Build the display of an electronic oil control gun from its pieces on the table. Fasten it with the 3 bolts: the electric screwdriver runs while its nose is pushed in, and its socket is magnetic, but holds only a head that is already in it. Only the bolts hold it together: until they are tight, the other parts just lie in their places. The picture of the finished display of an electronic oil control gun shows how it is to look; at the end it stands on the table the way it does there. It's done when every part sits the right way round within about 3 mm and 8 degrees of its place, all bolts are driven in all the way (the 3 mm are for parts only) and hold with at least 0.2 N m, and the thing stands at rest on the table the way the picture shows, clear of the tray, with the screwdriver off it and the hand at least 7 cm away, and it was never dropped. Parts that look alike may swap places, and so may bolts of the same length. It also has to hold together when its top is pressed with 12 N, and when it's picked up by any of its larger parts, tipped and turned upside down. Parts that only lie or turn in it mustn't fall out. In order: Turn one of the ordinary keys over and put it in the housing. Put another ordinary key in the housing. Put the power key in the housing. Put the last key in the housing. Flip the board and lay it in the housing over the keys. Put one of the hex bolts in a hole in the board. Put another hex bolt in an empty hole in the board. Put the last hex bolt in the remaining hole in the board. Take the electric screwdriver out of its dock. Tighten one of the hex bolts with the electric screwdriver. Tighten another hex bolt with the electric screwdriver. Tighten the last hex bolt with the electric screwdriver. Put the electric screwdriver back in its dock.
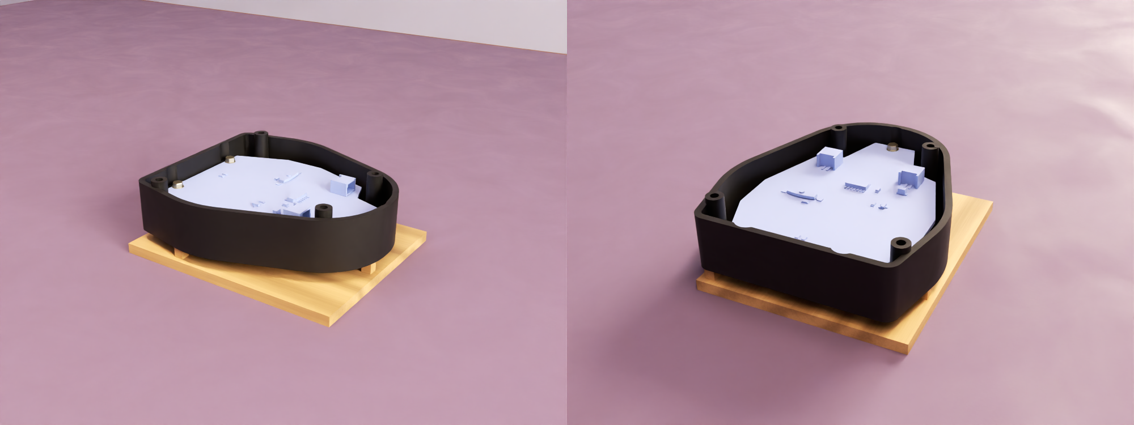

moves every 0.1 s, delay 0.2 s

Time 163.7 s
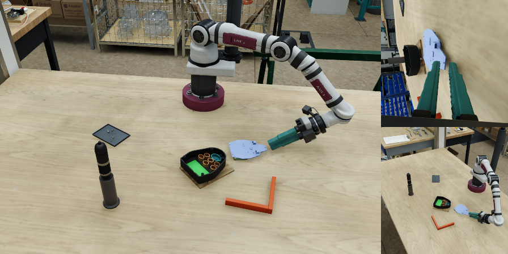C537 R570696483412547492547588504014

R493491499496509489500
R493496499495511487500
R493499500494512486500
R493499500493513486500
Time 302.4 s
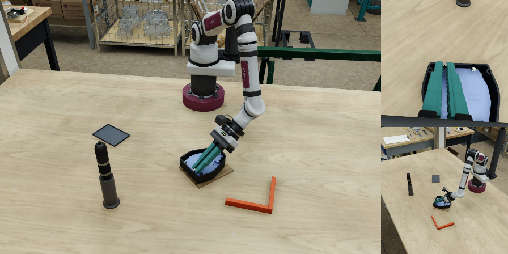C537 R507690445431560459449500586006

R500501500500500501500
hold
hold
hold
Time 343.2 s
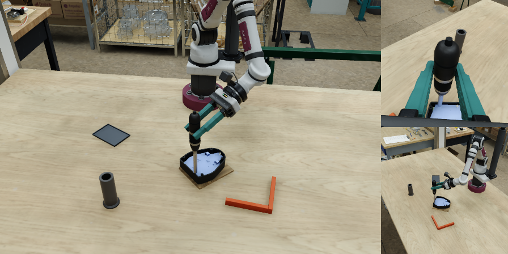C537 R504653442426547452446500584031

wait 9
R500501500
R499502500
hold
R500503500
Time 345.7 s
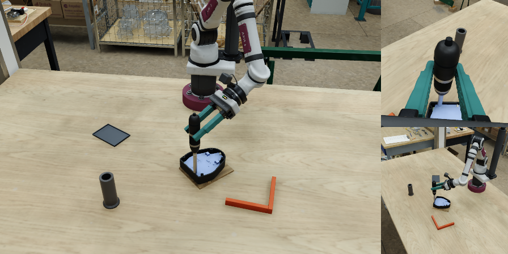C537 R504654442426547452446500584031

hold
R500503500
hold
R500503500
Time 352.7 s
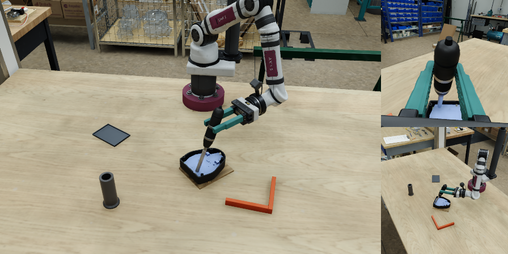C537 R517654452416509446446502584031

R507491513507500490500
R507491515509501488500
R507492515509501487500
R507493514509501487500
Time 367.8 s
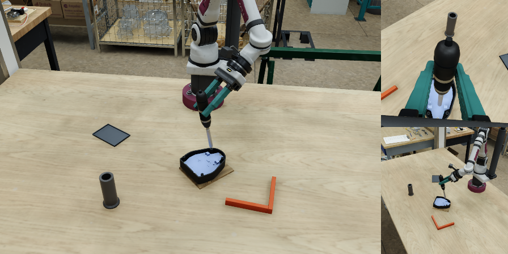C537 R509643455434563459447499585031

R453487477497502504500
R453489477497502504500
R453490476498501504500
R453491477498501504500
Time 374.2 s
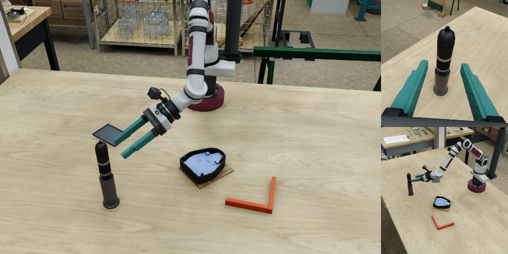C537 R457656429422545457453501588052

hold
hold
hold
hold
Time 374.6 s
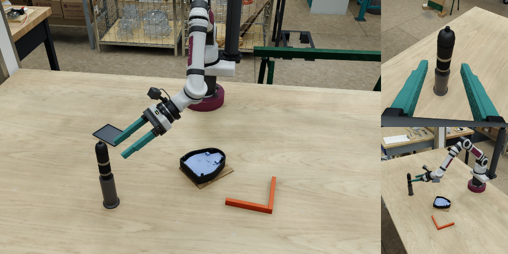C537 R457656429422545457453501588052

done
